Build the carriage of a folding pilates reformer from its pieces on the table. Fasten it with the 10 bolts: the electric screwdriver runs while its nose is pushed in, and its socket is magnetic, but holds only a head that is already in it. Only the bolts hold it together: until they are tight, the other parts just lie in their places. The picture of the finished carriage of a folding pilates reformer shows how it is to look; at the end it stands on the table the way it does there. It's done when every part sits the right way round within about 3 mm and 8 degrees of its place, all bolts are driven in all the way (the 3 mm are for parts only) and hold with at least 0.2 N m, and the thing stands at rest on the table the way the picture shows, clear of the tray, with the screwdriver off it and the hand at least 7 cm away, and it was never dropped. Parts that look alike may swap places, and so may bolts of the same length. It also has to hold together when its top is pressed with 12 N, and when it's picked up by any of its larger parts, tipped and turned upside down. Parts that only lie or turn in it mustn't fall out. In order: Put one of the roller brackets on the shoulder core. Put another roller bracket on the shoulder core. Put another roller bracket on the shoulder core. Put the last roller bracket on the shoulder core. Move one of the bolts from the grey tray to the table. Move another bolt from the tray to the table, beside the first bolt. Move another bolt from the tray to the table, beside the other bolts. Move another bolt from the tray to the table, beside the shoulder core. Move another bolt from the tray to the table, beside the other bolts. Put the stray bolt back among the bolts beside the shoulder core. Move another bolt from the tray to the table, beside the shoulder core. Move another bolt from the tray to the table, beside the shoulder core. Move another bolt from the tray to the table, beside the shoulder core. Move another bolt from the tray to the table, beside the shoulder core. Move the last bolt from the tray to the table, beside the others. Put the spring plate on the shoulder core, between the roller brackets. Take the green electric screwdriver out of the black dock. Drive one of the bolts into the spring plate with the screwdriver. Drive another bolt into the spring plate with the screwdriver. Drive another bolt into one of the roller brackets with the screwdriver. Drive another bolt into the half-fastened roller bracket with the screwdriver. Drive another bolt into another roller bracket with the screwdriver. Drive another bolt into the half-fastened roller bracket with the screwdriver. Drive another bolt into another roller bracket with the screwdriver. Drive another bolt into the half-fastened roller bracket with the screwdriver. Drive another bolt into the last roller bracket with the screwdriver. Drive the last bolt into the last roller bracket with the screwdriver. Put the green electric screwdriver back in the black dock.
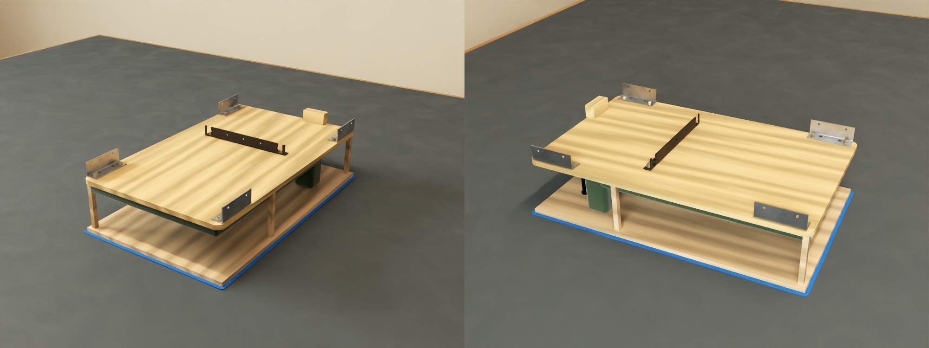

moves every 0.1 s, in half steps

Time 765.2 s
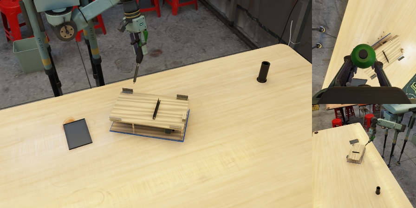C543 R475678531519597484565475428030e455650625

R466476406511548472500e520476413
R463482399512548474500
R455486392514546475500
R453486392516546475500
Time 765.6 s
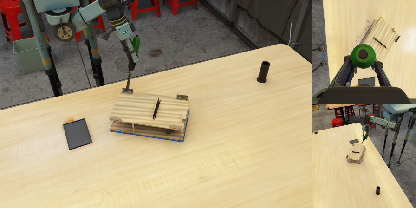C543 R468674511531594484532474409030e458644606

R449488391516546473500
R447492393516544475500
R443492392518544475500e489494376
R442490398520542474500
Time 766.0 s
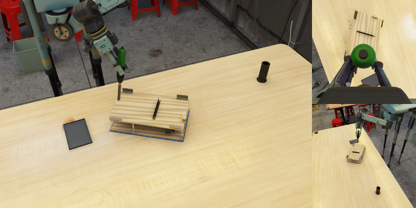C543 R457672488543589485496485401030e456638582

R446496408518536477500
R452500421517530481500e469490412
R464508441512522486500
R477514459507514493500
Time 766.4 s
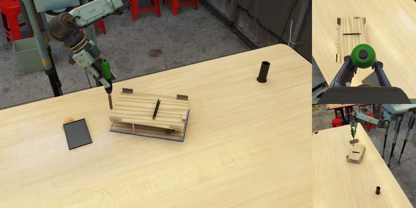C543 R447672473551584485475498403030e450637562

R488514480503508495500
R497510494
R502508500
R502506502
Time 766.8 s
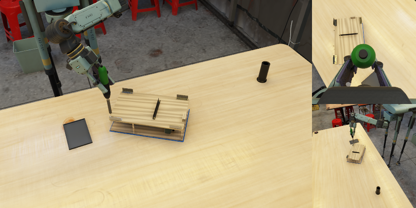C543 R445675469553583484470501405030e450638560

hold
R498500500
hold
hold
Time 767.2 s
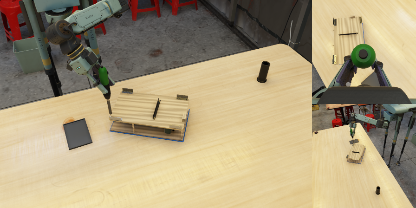C543 R445676469553583484470501405030e450638560

hold
hold
hold
hold
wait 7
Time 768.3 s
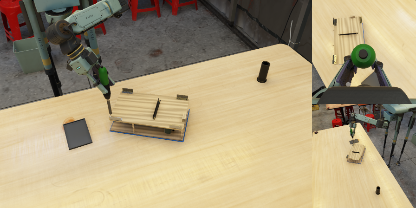C543 R445676469553583485470501405030e450638560

R500500502
R502504502
R501508504
R500508502
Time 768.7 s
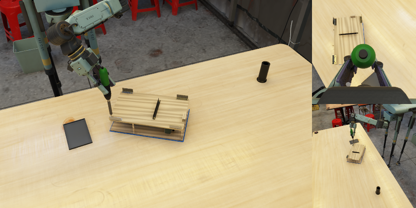C543 R445677469553583485470501405030e450638560

R500508502
R500506500
R500506498
R500504498
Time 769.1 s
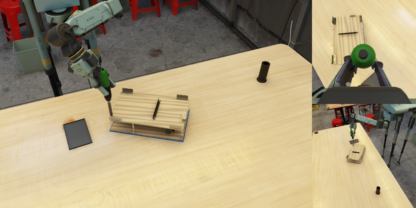C543 R446679469553583485470501405030e450639560

R500504498
R500502500498500500500
hold
R500498500
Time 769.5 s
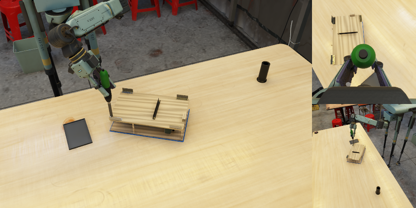C543 R446679469553583484470501405030e451639560

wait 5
R498500500
R498502500
R498504500
R498504500
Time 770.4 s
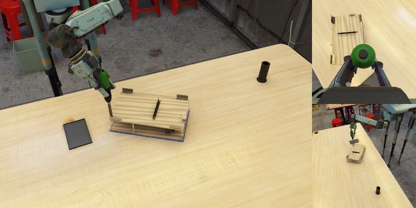C543 R446680469553583484470501405030e451640560

R500504500
R500506500
R500506502
R498504502
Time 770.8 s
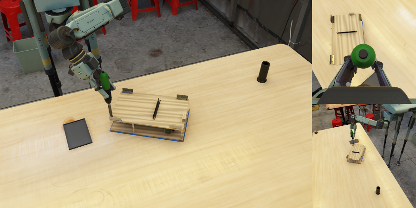C543 R446681469553583484470501405030e451640560

R500498500
hold
hold
hold
hold
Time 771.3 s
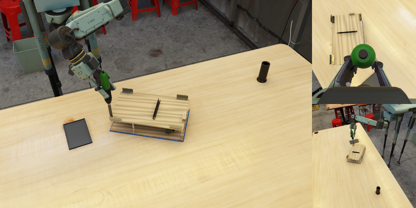C543 R446681469553583484470501405030e451640560

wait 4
R498500502
hold
R498502502
hold
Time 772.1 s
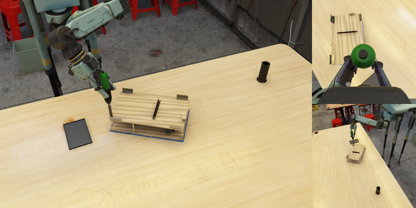C543 R445681469553583484470501405030e451640560

R500502502
hold
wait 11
R502504500
R502506500
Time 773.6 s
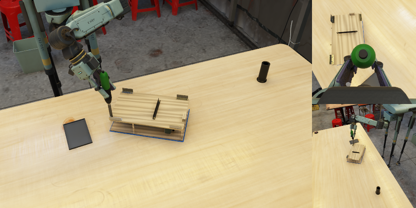C543 R446681469553583483470500405030e451640561

R502508500
R502510500
R502512500
hold
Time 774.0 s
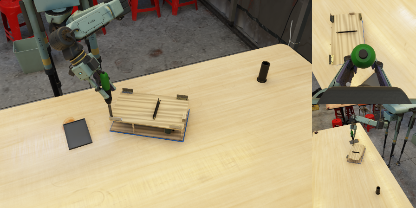C543 R446682469553583483470500405030e452641560

R500510500
hold
hold
hold
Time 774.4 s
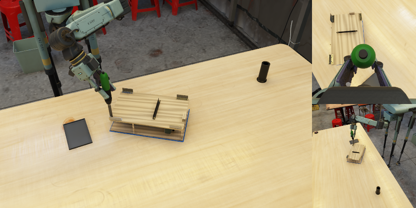C543 R445682469553583483470500405030e452641560

hold
R502508498
R502508500
hold
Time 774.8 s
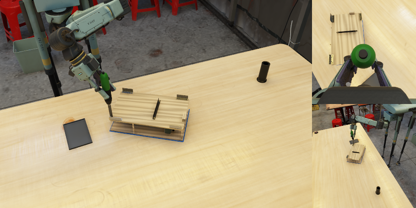C543 R445683469553583484470500405030e452641560

hold
hold
hold
R502510500
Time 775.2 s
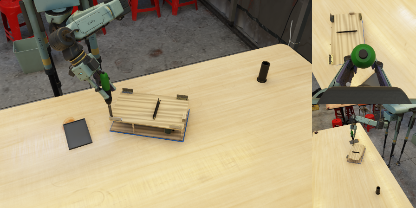C543 R445683469553583483470500405030e452641560

hold
R500510500
hold
R502510500
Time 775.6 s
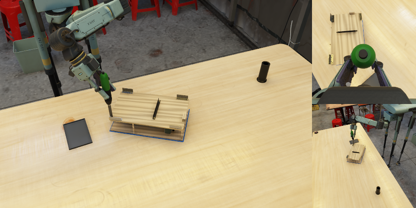C543 R445683469554583483470500405030e452641560

hold
hold
hold
R502510500
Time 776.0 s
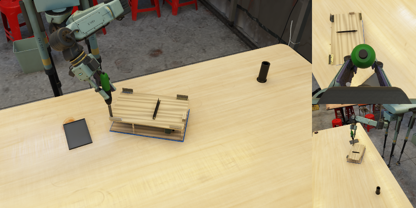C543 R446683469553583483470500405030e452641560

hold
hold
hold
hold
